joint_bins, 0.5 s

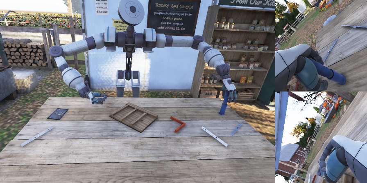R joints 76 70 -99 111 74 35 84, 608 -190 162, 18 98 8, 98 -17 -12, 0, tips 24 50 133, 28 65 135, 9 55 82. L joints 87 95 -85 88 74 -32 13, 579 815 152, -1 17 -98, -98 -18 -2, 52, tips 22 -21 153, 33 -94 154, 9 -94 155. Torso joints 479. Base. Camera 1712 -74 750, -90 10 -43, 8 100 5

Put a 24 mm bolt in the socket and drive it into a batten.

128 128 128 128 128 128 128 0 128 128 128 128 128 128 128 128 128 135 135 149 135 138 101 116 111 128 128 128 128 128 128 128 128 128 128 128 128 128
